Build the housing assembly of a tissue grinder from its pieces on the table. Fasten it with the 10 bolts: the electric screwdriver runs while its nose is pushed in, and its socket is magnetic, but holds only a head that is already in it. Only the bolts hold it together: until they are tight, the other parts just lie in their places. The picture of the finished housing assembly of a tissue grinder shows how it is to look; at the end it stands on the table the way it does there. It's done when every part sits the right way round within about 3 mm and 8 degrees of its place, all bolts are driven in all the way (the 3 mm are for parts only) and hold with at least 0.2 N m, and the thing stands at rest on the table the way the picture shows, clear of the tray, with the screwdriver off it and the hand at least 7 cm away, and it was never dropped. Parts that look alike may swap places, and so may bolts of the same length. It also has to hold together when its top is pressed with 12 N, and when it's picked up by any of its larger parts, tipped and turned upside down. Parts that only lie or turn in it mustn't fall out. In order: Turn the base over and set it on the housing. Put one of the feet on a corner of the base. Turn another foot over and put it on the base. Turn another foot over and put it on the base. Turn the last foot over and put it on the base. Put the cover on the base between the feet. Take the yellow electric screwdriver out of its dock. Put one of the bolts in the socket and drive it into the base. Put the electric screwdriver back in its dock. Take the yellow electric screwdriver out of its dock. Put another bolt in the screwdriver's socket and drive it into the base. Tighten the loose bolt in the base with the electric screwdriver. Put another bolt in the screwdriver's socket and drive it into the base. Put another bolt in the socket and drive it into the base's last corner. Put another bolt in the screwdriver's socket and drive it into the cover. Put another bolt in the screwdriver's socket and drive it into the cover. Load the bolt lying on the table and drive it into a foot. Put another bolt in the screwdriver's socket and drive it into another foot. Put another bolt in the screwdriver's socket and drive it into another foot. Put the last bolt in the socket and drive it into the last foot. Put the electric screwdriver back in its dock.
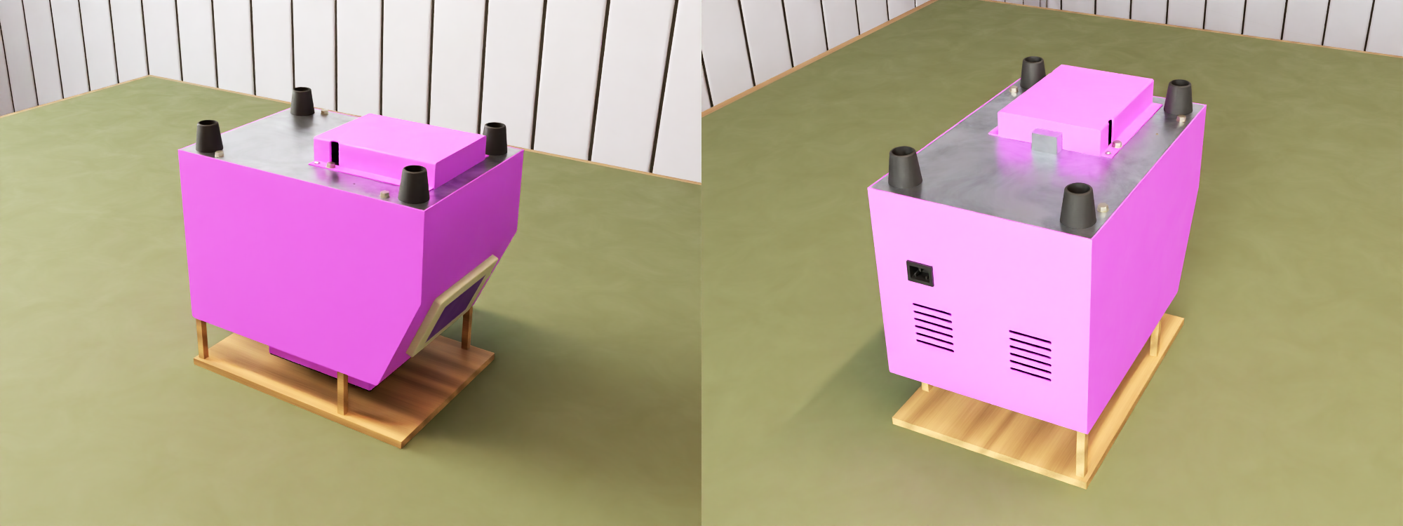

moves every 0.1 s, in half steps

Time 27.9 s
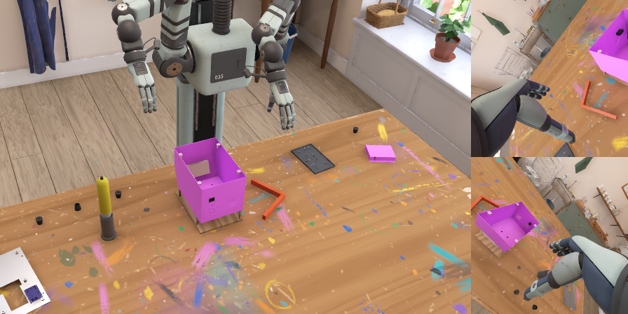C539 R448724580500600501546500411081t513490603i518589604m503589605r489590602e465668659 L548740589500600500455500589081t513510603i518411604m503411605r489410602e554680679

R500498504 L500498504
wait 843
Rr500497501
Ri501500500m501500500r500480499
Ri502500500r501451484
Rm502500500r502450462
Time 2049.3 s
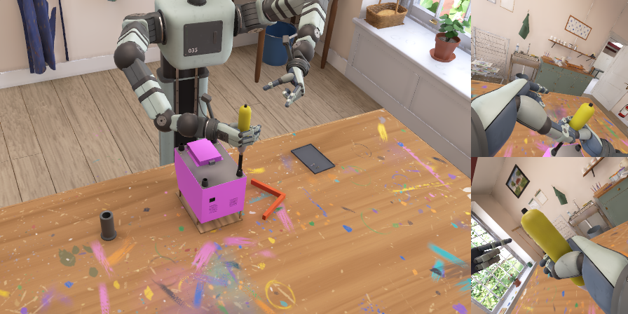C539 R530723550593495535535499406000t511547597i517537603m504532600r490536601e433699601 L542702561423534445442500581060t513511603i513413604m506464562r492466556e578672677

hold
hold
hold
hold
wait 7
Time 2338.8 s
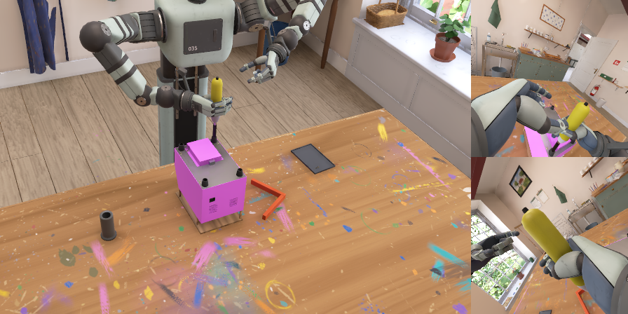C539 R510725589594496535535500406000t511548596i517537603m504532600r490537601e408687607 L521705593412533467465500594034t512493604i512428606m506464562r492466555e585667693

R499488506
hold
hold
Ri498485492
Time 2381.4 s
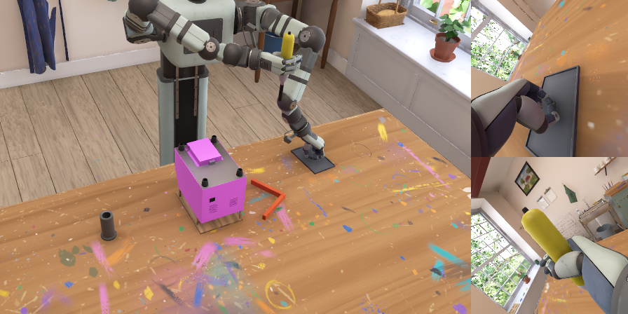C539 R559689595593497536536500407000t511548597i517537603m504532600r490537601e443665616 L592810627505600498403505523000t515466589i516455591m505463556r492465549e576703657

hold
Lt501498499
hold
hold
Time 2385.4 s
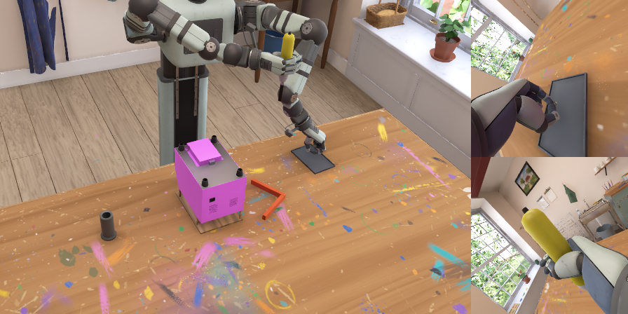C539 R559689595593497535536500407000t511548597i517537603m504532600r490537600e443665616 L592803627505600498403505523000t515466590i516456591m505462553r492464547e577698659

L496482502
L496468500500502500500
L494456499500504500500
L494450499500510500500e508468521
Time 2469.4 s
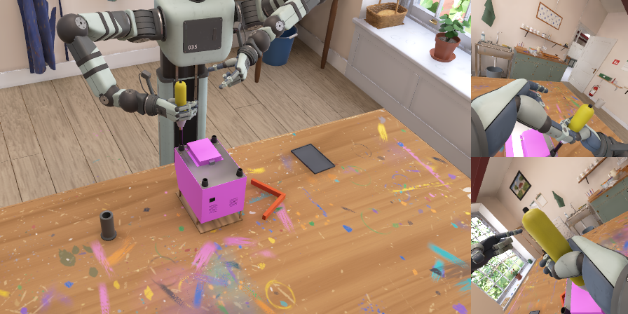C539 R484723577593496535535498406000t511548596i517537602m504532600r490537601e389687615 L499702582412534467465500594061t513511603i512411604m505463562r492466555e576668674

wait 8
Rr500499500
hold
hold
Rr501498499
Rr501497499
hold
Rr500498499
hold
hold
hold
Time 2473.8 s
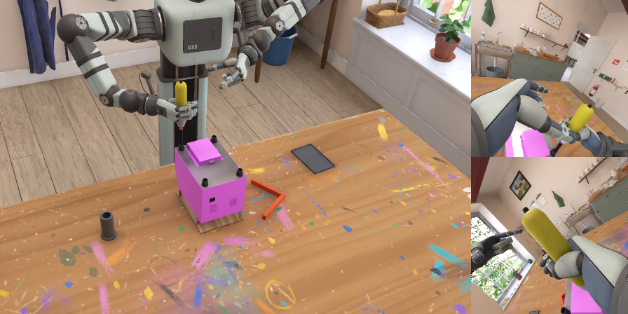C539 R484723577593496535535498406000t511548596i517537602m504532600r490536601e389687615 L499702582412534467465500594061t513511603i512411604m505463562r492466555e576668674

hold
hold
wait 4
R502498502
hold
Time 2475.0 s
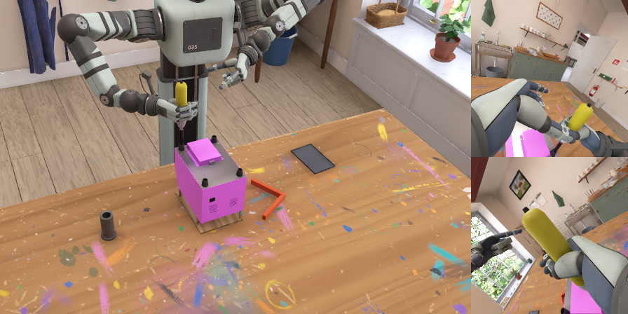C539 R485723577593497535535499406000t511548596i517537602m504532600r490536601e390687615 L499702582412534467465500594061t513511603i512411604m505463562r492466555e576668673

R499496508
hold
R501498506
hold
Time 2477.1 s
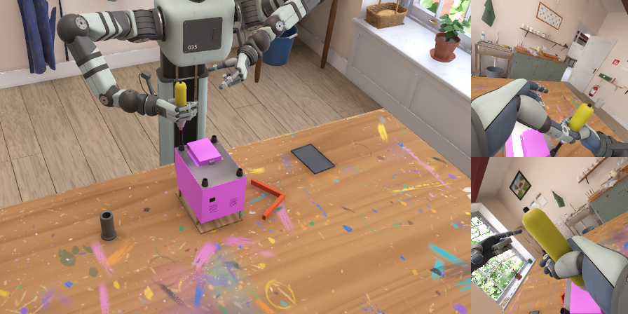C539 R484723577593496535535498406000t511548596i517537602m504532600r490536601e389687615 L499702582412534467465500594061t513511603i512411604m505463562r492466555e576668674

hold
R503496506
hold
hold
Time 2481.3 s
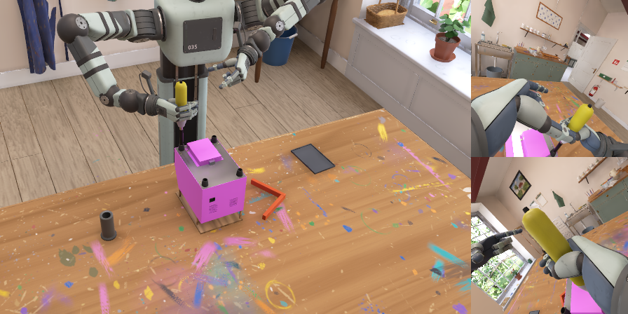C539 R485723577593496535535498406000t511548596i517537602m504532600r490537601e390687615 L499702582412534467465500594061t513511603i512411604m505463562r492466555e576668674

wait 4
Rr500497499
hold
hold
Rr501497498
hold
hold
Rr500499500
hold
hold
Rr501497499
hold
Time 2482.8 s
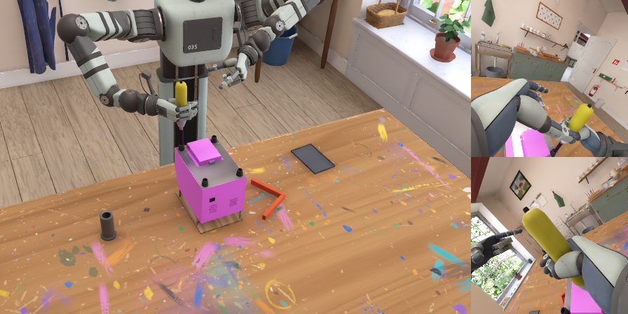C539 R485723577593496535535498407000t511548596i517537602m504532600r490536601e390687615 L499702582412534467465500594061t513511603i512411604m505463562r492466555e576668674

hold
hold
hold
hold
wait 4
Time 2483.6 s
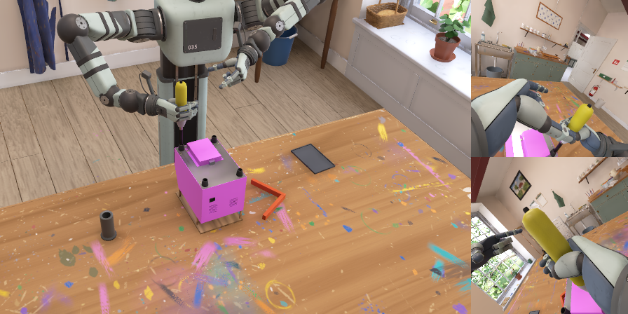C539 R485723577593496535535498407000t511548596i517537602m504532600r490536601e389687615 L499702582412534467465500594061t513511603i512411604m505463562r492466555e576668674

hold
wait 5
Rr501497498
hold
hold
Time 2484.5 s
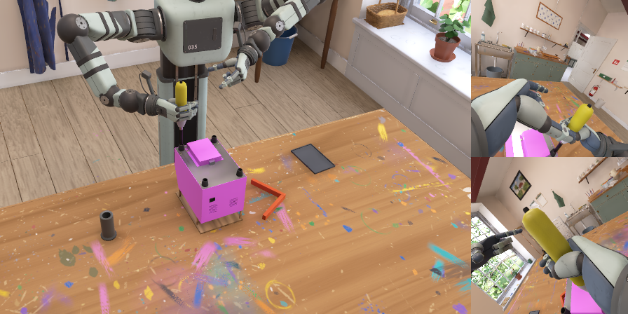C539 R485723577593496535535498407000t511548596i517537602m504532600r490535600e390687615 L499702582412534467465500594061t513511603i512411604m505463562r492466555e576668674

Rr501499499
Rr500499500
hold
Rr500499500
Rr501497499
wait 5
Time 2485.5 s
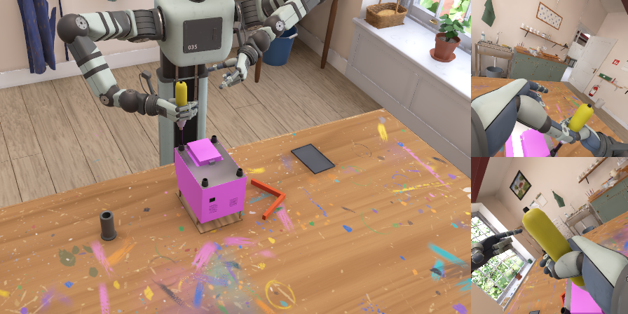C539 R485723577593496535535498407000t511548596i517537602m504532600r490536601e390687615 L499702582412534467465500594061t513511603i512411604m505463562r492466555e576668674

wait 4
Rr501497498
hold
hold
Rr500499500
Rr499500500
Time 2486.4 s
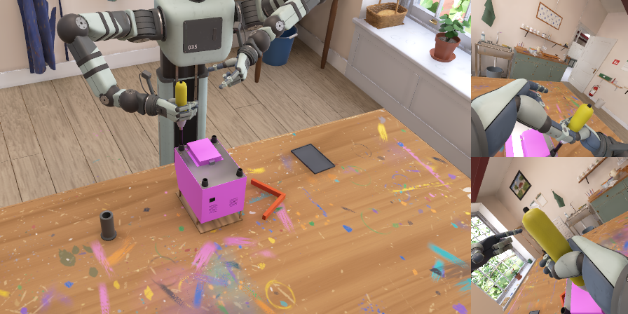C539 R485723577593496535535498406000t511548596i517537602m504532600r490536601e389687615 L499702582412534467465500594061t513511603i512411604m505463562r492466555e576668674

Rr500499500
Rr501498499
Rr501497498
hold
Rr500498499
Rr500499500
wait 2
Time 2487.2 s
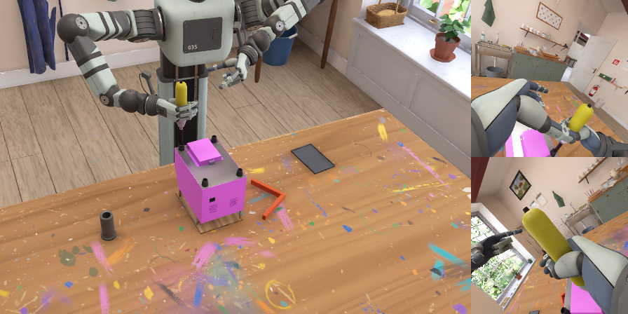C539 R485723577593496535535498406000t511548596i517537602m504532600r490536600e390687615 L499702582412534467465500594061t513511603i512411604m505463562r492466555e576668674

Rr501498499
hold
hold
hold
Rr500499499
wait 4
R502498502
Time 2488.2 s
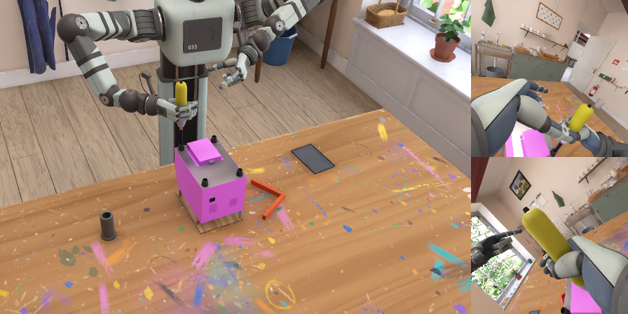C539 R484723577593496535535499406000t511548596i517537602m504532600r490536600e389687615 L499702582412534467465500594061t513511603i512411604m505463562r492466555e576668674

hold
Rr500499500
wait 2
Rr501498499
R500500502
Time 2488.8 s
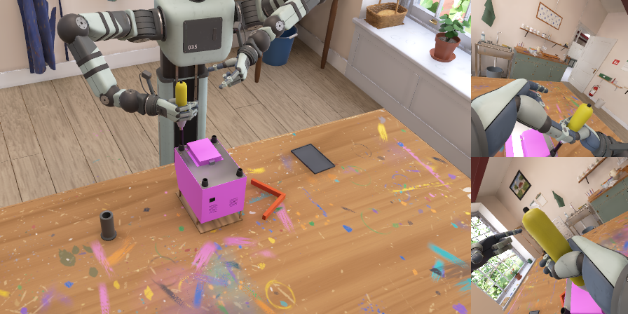C539 R485723577593496535535498406000t512548596i517537602m504532600r490536600e390687615 L499702582412534467465500594061t513511603i512411604m505463562r492466555e576668674

hold
R502498502r500499500
hold
R502498500
R500498502r501498499
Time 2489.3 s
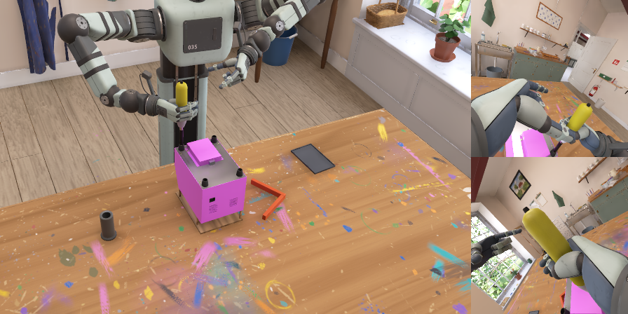C539 R485724577593497535535499406000t511548596i517537602m504532600r490537601e390687615 L499702582412534467465500594061t513511603i512411604m505463562r492466555e576668673

hold
R499496508
Rr500499499
R501498508
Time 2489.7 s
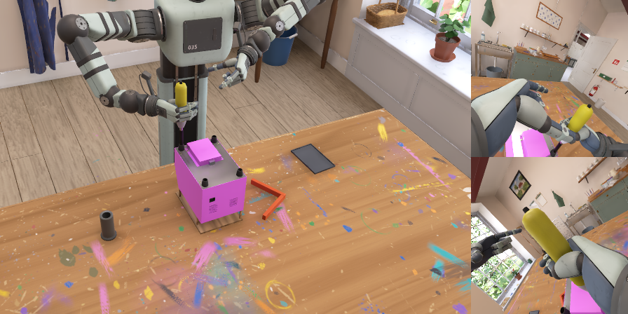C539 R484724577593496535535499406000t511548596i517537602m504532600r491536601e390687615 L499702582412534467465500594061t513511603i512411604m505463562r492466555e576668674

R501498508
R501500506
R502500502
R502500500
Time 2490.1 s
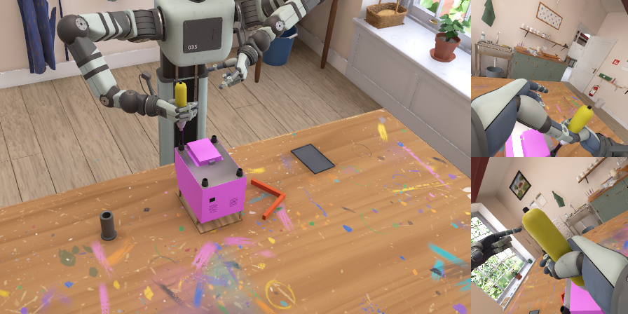C539 R484724578593496535535498406000t511548596i517537602m504532600r490537600e390688615 L499702582412534467465500594061t513511603i512411604m505463562r492466555e576668674

R502500500
R502498500
R502498500
hold
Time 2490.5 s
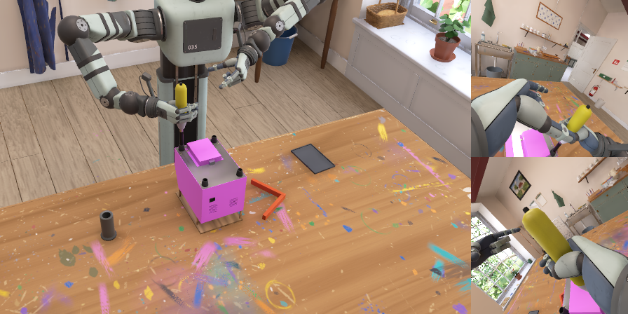C539 R485725577593496535535498406000t511548596i517537602m504532600r490537600e390688614 L499702582412534467465500594061t513511603i512411604m505463562r492466555e576668674

R500500504
R499500506
R499500508
R499502508r500499500
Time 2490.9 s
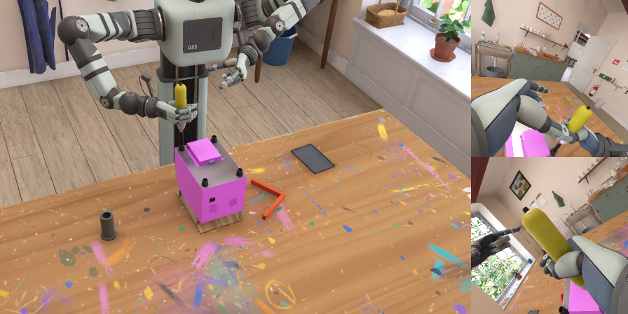C539 R484725577593496535535498407000t511548596i517537602m504532600r490537600e390688615 L499702582412534467465500594061t513511603i512411604m505463562r492466555e576668674

hold
hold
R500500502
R502500500r501498499
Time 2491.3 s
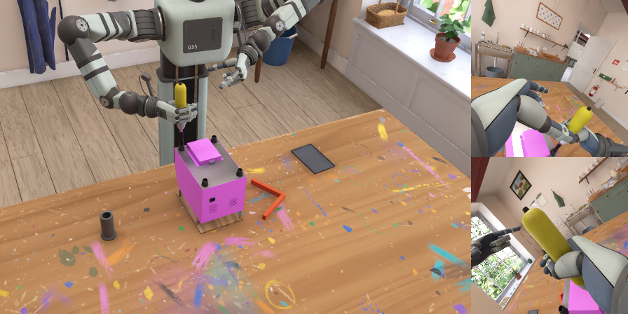C539 R484725577593497536535498407000t511548596i517537602m504532600r490537601e390688615 L499702582412534467465500594061t513511603i512411604m505463562r492466555e576668673

R502498498
hold
Rr500499499
hold
R503496506
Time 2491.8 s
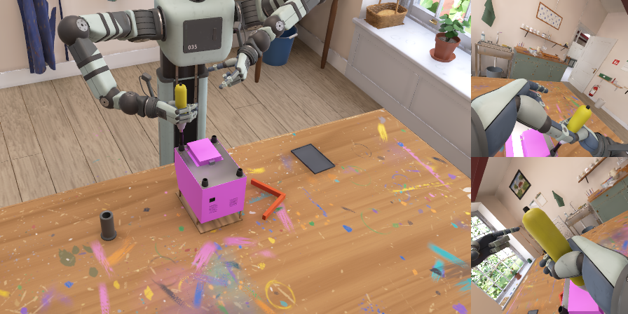C539 R484725577593497535535498407000t511548596i517537602m504532600r491537600e390688615 L499702582412534467465500594061t513511603i512411604m505463562r492466555e576668673

hold
R500496504
hold
Rr500500501
hold
Rr500499500
Rr500497498
hold
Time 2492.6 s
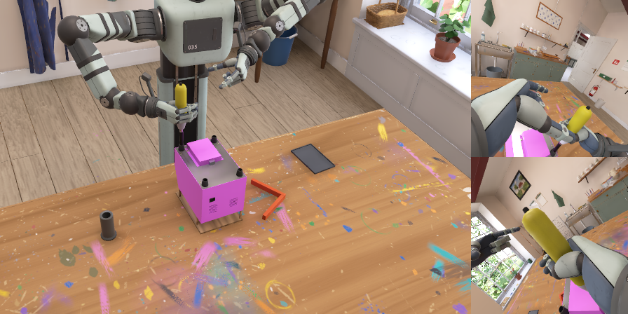C539 R484725577593496535535498406000t511548596i517537602m504532600r490537600e390688615 L499702582412534467465500594061t513511603i512411604m505463562r492466555e576668674

hold
Rr501499500
hold
Rr500499500
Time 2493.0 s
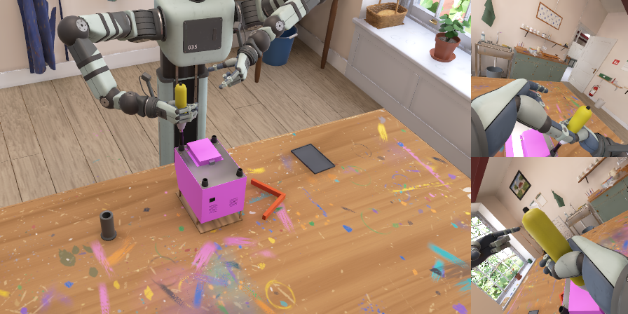C539 R484725577593496535535498406000t511548596i517537602m504532600r491537601e390688615 L499702582412534467465500594061t513511603i512411604m505463562r492466555e576668674

hold
hold
Rr501498499
hold
hold
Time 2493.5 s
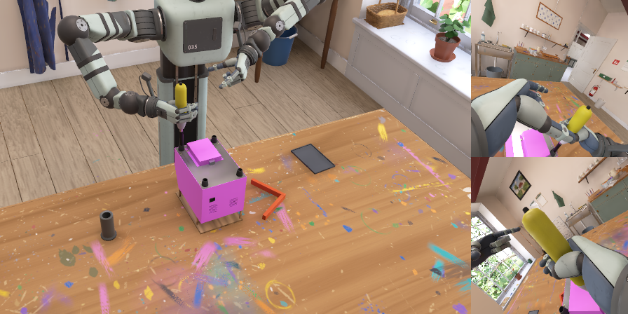C539 R484725577593496535535498406000t511548596i517537602m504532600r491537601e390688615 L499702582412534467465500594061t513511603i512411604m505463562r492466555e576668674

Rr500499499
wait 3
Rr500500501
hold
Rr500499500
Rr500497498
hold
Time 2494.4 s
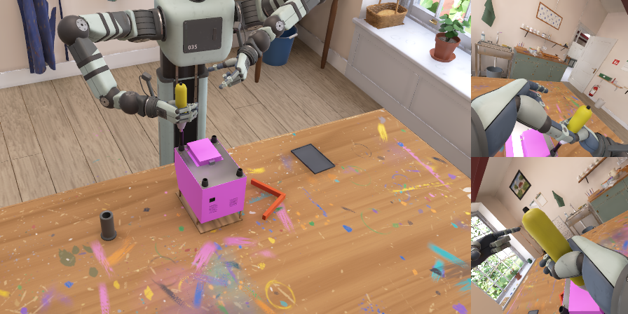C539 R485725577593497535535498406000t511548596i517537602m504532600r490537600e390688615 L499702582412534467465500594061t513511603i512411604m505463562r492466555e576668673

Rr501498499
hold
hold
Rr500499500
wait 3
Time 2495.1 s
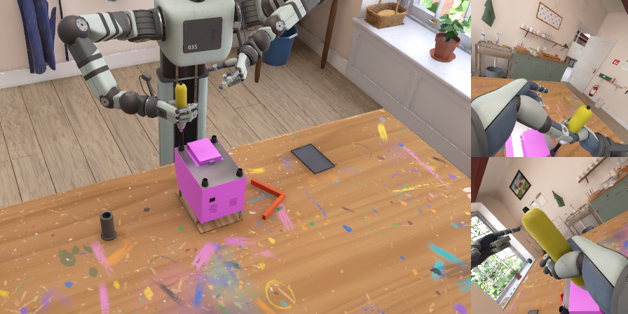C539 R485725577593497535535498406000t511548596i517537602m504532600r490538601e390688615 L499702582412534467465500594061t513511603i512411604m505463562r492466555e576668674

hold
hold
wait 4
Rr500498499
hold
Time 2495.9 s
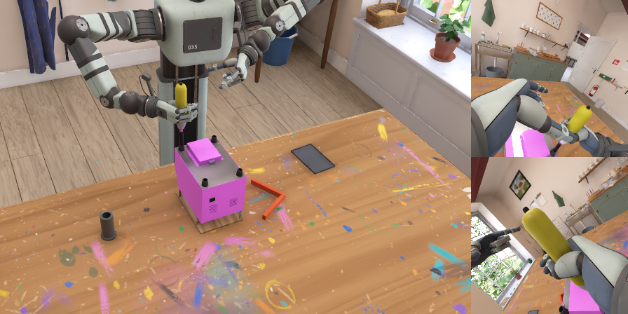C539 R485725577593497535535498406000t511548596i517537602m504532600r490537601e390688615 L499702582412534467465500594061t513511603i512411604m505463562r492466555e576668674

hold
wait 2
Rr501498499
hold
hold
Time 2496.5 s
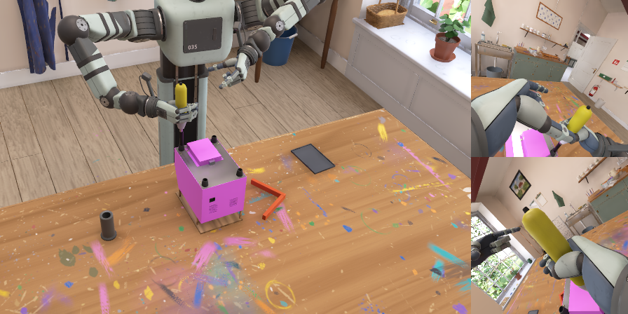C539 R485725577593497535535498406000t511548596i517537602m504532600r490537600e390688615 L499702582412534467465500594061t513511603i512411604m505463562r492466555e576668674

Rr500499500
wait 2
Rr501498499
Rr501497499
hold
Rr500498499
hold
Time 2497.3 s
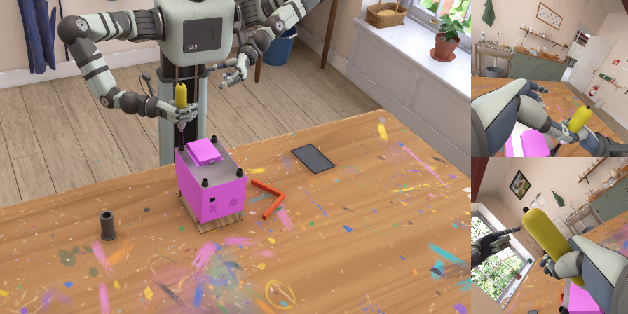C539 R485725577593497535535498407000t511548596i517537602m504532600r490537601e390688615 L499702582412534467465500594061t513511603i512411604m505463562r492466555e576668674

hold
hold
hold
hold
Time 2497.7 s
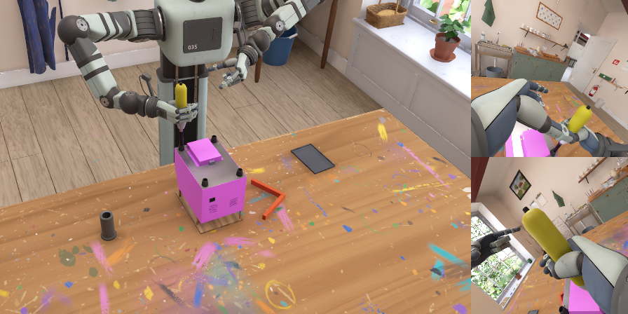C539 R485725577593497535535498407000t511548596i517537602m504532600r490537600e390688615 L499702582412534467465500594061t513511603i512411604m505463562r492466555e576668674

hold
hold
hold
hold
hold
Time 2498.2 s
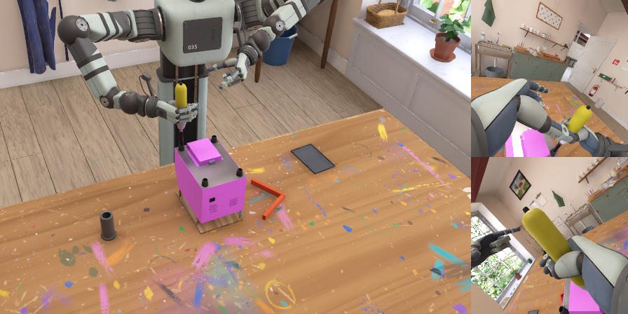C539 R485725577593497535535498407000t511548596i517537602m504532600r490537600e390688615 L499702582412534467465500594061t513511603i512411604m505463562r492466555e576668674

hold
hold
hold
hold
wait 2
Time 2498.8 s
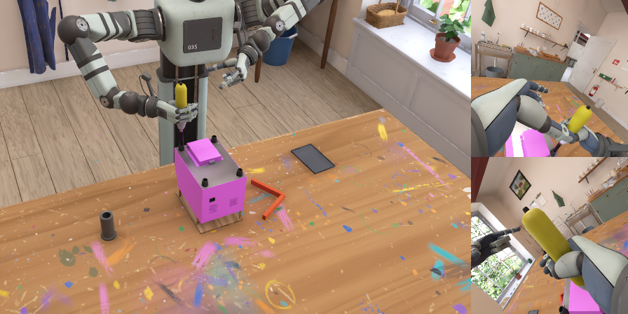C539 R485725577593497535535498407000t511548596i517537602m504532600r490537600e390688615 L499702582412534467465500594061t513511603i512411604m505463562r492466555e576668674

hold
hold
hold
hold
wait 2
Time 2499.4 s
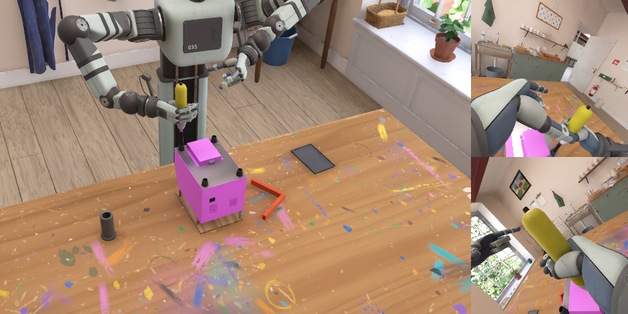C539 R485725577593497535535498407000t511548596i517537602m504532600r490537600e390688615 L499702582412534467465500594061t513511603i512411604m505463562r492466555e576668674

hold
hold
hold
hold
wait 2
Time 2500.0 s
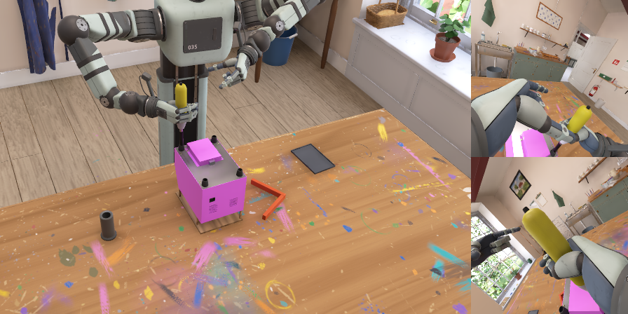C539 R485725577593497535535498407000t511548596i517537602m504532600r490537600e390688615 L499702582412534467465500594061t513511603i512411604m505463562r492466555e576668674

Rr500499500
hold
hold
Rr501497499
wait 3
Rr500498499
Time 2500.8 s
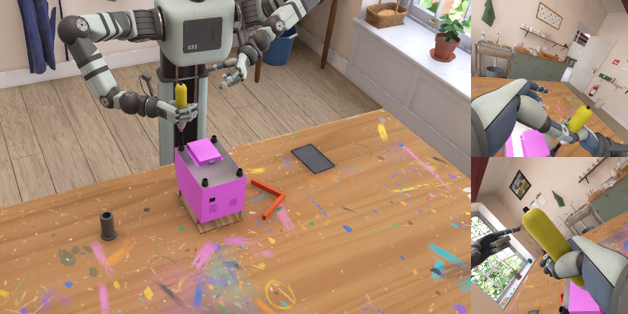C539 R485725577593497535535498407000t511548596i517537602m504532600r490537601e390688615 L499702582412534467465500594061t513511603i512411604m505463562r492466555e576668674

hold
hold
hold
hold
Rr501497499
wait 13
R500496502
